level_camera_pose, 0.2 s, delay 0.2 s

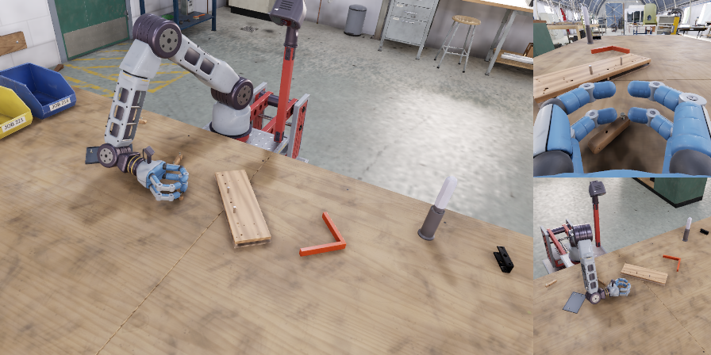R -179 722 888, 90 12 -42, -42 -1 -91, 12, tips 18 -14 131, 18 14 131, -18 15 131, -18 -15 131. Base. Camera 764, 5 59 80, 100 -9 0
R455680472590512458458499409012t500500500i500500500m500500500r500500500 B500500500

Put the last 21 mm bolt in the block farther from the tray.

R455677472590512458458499409012m500499500
